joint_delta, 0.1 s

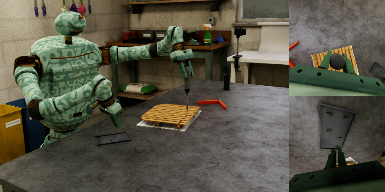R joints 77 21 -47 83 115 -121 6, 596 -77 824, -4 39 -92, -99 8 8, 8. L joints 110 41 -69 76 110 -110 62, 700 292 994, 42 -5 -91, -10 -100 1, 34. Torso joints 175. Base. Camera 1631 -921 1314, -69 68 -26, 71 71 -4

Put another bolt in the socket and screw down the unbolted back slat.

R500488491509490414337501 L501499500501501499501490 B500500500
